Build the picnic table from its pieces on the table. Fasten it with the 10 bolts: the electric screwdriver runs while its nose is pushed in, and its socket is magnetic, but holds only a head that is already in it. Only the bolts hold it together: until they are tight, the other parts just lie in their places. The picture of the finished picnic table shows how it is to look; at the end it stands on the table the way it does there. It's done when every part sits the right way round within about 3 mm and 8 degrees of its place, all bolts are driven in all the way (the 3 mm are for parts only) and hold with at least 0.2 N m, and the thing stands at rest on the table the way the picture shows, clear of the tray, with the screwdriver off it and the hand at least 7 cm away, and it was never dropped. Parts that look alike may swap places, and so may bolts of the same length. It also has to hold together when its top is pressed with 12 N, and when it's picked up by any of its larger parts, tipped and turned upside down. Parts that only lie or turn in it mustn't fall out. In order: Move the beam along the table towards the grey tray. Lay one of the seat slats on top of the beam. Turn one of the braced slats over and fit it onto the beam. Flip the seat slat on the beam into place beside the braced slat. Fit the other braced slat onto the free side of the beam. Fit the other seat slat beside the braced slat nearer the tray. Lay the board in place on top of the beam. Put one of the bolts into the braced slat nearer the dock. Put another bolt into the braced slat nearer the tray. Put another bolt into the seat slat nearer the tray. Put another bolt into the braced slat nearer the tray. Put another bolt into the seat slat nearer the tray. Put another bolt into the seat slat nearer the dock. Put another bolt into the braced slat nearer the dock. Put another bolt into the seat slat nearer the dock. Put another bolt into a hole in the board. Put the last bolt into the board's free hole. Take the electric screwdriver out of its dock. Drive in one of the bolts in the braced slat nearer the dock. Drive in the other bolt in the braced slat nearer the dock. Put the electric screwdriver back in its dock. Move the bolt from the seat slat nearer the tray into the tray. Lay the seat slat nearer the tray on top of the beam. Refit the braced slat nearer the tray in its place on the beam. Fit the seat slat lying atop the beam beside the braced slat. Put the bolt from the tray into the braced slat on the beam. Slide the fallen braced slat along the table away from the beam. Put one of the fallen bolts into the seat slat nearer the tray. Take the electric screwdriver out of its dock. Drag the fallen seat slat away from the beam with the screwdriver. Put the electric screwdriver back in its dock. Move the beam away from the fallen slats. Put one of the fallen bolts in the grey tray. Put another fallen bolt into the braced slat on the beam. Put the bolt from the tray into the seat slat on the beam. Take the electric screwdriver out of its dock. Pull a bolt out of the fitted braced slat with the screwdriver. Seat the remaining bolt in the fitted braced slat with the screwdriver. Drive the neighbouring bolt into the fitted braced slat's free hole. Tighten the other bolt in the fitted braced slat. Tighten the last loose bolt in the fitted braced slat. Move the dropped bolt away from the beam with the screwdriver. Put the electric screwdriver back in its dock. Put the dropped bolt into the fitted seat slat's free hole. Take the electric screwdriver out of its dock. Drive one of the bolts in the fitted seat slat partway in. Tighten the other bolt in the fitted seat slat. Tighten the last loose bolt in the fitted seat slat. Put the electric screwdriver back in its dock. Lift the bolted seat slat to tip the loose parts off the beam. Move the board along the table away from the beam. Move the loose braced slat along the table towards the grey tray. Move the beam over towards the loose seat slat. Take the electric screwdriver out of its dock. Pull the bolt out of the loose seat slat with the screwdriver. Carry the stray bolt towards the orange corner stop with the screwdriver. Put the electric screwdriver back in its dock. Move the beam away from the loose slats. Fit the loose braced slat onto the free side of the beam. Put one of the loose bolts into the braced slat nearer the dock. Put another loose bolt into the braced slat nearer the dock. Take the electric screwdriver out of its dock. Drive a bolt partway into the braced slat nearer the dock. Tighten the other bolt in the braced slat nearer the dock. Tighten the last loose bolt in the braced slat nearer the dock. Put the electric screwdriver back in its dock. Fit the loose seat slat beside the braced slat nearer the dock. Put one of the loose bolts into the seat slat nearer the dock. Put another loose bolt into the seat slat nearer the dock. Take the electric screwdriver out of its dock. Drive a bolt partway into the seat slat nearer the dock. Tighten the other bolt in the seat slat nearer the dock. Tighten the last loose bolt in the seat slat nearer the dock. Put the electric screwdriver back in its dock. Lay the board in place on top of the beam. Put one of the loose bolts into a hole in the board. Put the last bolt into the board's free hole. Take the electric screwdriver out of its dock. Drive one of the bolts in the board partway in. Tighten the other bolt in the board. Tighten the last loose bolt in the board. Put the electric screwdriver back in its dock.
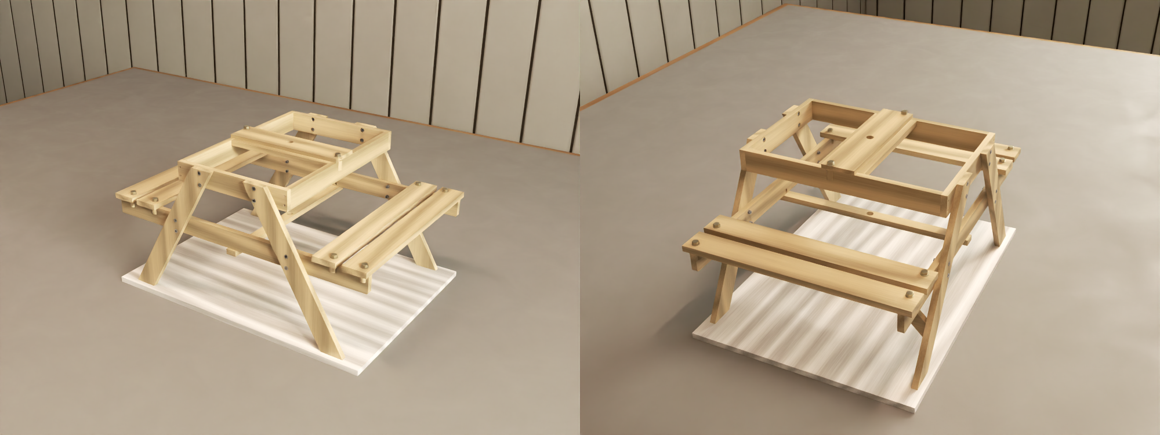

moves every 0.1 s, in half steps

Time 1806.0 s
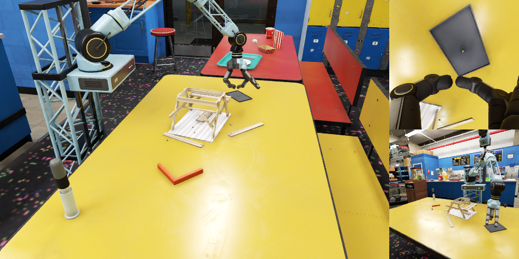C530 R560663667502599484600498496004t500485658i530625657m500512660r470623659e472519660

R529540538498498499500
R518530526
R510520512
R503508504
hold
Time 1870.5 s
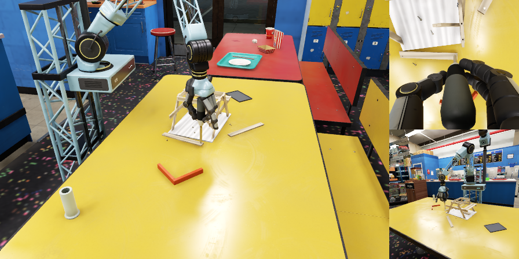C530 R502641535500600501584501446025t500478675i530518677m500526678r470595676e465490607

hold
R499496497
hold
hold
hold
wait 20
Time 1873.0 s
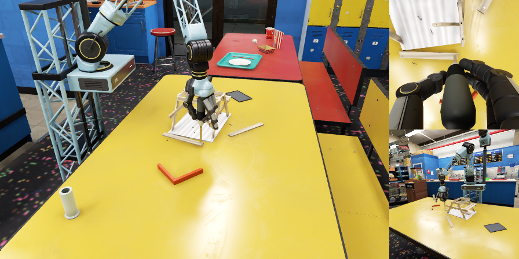C530 R502641535500600501584501446025t500478675i530518677m500526678r470595676e465490607

hold
hold
hold
hold
hold
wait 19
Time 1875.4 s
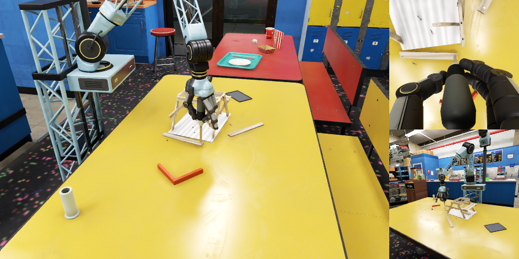C530 R502641535500600501584501446025t500478675i530518677m500526678r470595676e465490607

hold
hold
hold
hold
hold
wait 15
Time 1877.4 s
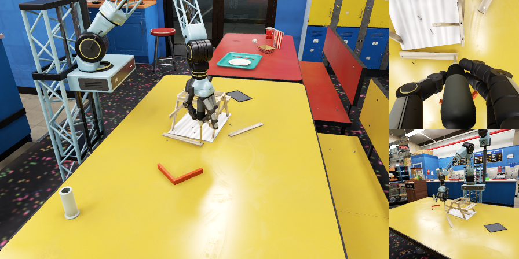C530 R502641535500600501584501446025t500478675i530518677m500526678r470595676e465490607

hold
hold
hold
hold
hold
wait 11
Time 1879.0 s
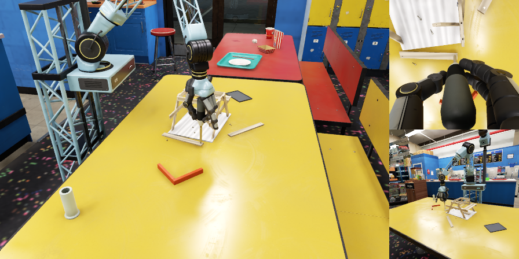C530 R502641535500600501584501446025t500478675i530518677m500526678r470595676e465490607

hold
hold
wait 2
R500498500500496500500
R502498501500476500500
R503498499500454500500e492490482
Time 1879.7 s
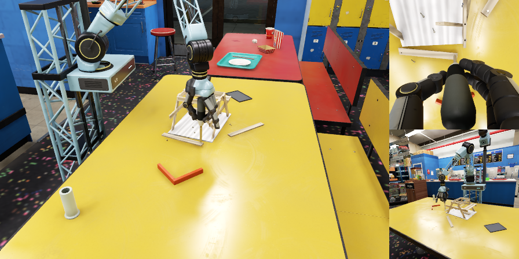C530 R503641535500600501590501457025t500478675i530518677m500526678r470595676e464490606

R504496497501442498500
R505498498501438498500
R506496497500438500500
R505496498500444500500e490494481
R500498500500486500500
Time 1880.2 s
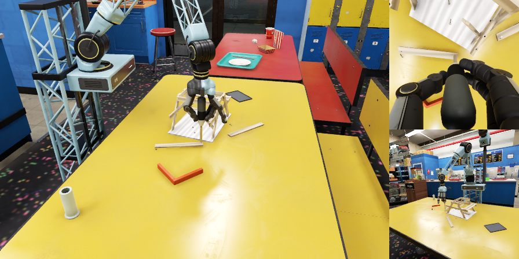C530 R504641534500600501600500508025t500478675i530518677m500526678r470595676e461487599

R495498502500534500500
R495498502500558500500
R495498502500564500500
R495498502500562500500e516514529
R495498504500560500500
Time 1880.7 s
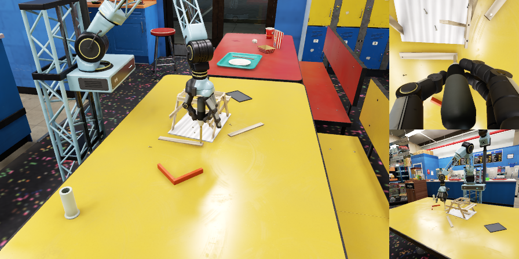C530 R503641535500600501590500456025t500478675i530518677m500526678r470595676e464489605

R495498504500560500500
R496498503500560500500
R496498503500560500500e515518531
R495498504500562500500
R496498507500562500500
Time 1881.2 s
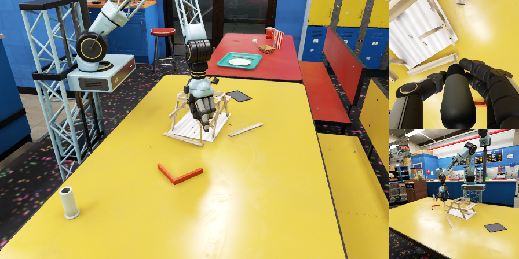C530 R502641536500600501551500414025t500478675i530518677m500526678r470595676e468493613

R495498504500554500500
R497498501500514500500
R501498498500466500500e493492487
R503496495501442498500
R503498495501438498500
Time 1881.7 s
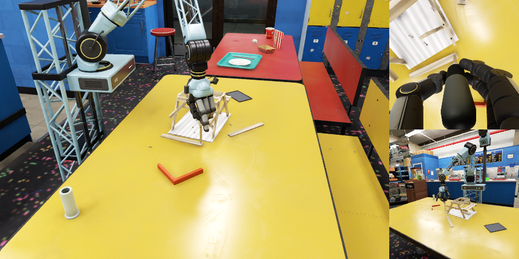C530 R502641536501600501561500421025t500478675i530518677m500526678r470595676e468493613

R504496493500438500500
R505496496500438500500e490488476
R504496497500438500500
R504496497500440500500
R505496496500440500500
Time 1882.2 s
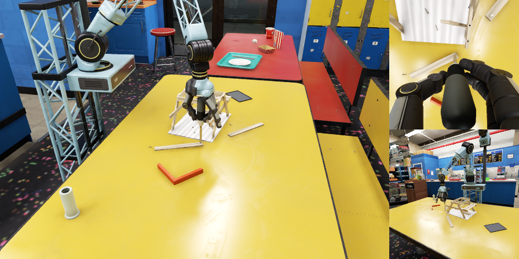C530 R503641534500600501595501468025t500478675i530518677m500526678r470595676e464489605

R505498498501440498500
R505498498501440498500e486490475
R504496500500446500500
R502498501500486500500
R497498501500534500500
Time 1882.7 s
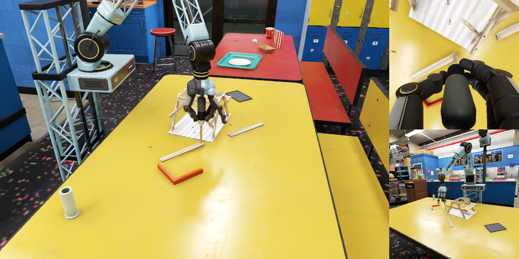C530 R504641534500600501600500501025t500478675i530518677m500526678r470595676e461487600

R493498501500558500500
R494496503500562500500
R494496503500562500500e513512530
R495498502500562500500
R495498504500560500500
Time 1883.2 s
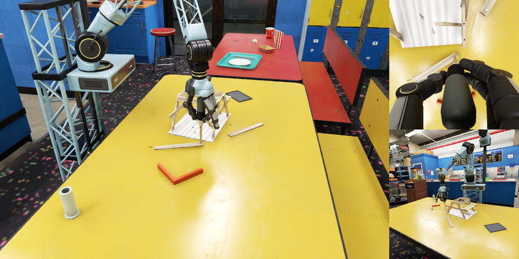C530 R502641535500600501584500446025t500478675i530518677m500526678r470595676e465490607

R495498504500560500500
R495498504500560500500e514518533
R495498504500560500500
R498498504500560500500
R498498504500556500500
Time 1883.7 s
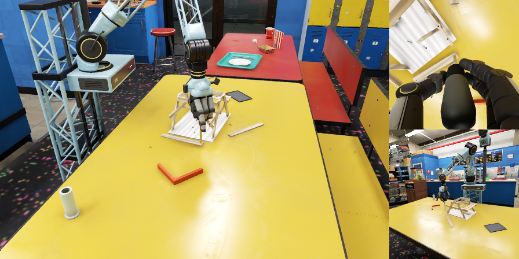C530 R502641536501600501541500409025t500478675i530518677m500526678r470595676e468494615

R499500502500514500500
R501498498500466500500e496492486
R499496493500442500500
R501498494500438500500
R503496495500438500500
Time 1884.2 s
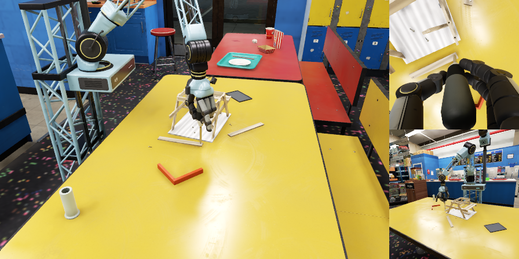C530 R502641535500600501570500429025t500478675i530518677m500526678r470595676e467492611

R505494496501440498500e485486474
R505496498501440498500
R505498498500438500500
R506496497500440500500
R506498497500440500500
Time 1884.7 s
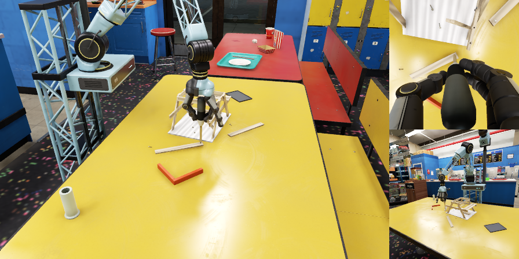C530 R503641534500600501598501479025t500478675i530518677m500526678r470595676e463489604

R505498498500440500500
R503496499501446498500e488490480
R500496500501486498500
R496498503500534500500
R494498503500558500500
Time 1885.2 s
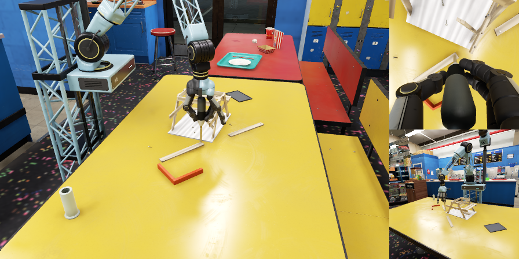C530 R503641535500600501599500490025t500478675i530518677m500526678r470595676e462488601

R494496503500562500500
R495496502500562500500
R496498503500562500500e516516529
R495500502500560500500
R495498504500560500500
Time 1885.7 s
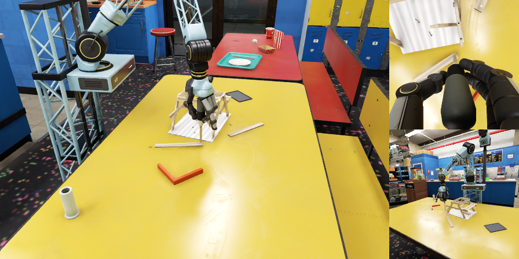C530 R502641535500600501577500436025t500478675i530518677m500526678r470595676e466491608

R495498504500560500500
R495498504500560500500e515520531
R497498505500560500500
R497498505500554500500
R499498502500514500500
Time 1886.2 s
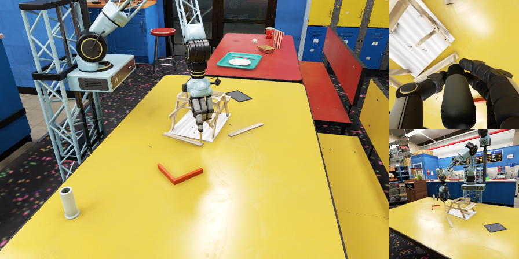C530 R501641537500600501535500406025t500478675i530518677m500526678r470595676e469495616

R502498496500466500500
R504496493500442500500e489486474
R503496495500438500500
R504496497500438500500
R502496496500442500500
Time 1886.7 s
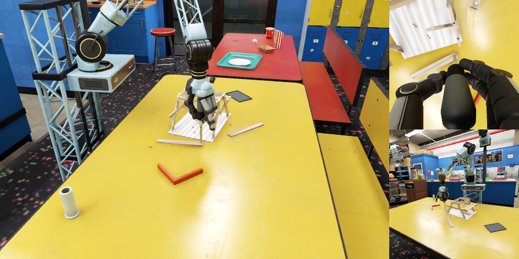C530 R502641535500600501578500437025t500478675i530518677m500526678r470595676e466492610

R500498496501464498500
R501498498501488498500
R500496500500498500500
hold
hold
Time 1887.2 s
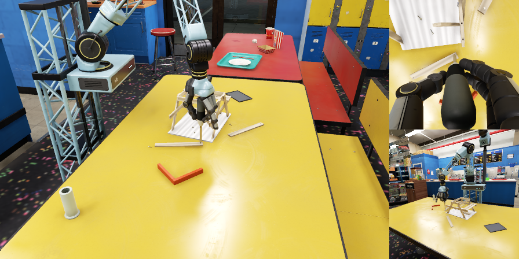C530 R502641535500600501584500446025t500478675i530518677m500526678r470595676e465490607

R500498500
hold
hold
hold
hold
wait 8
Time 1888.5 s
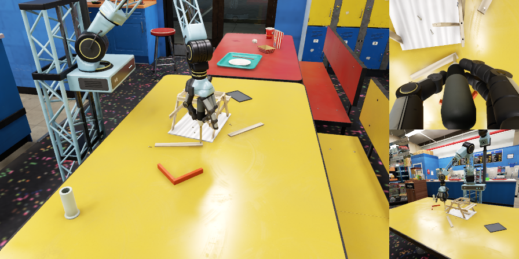C530 R502641535500600501584500446025t500478675i530518677m500526678r470595676e465490607

hold
hold
Rt500522491
hold
hold
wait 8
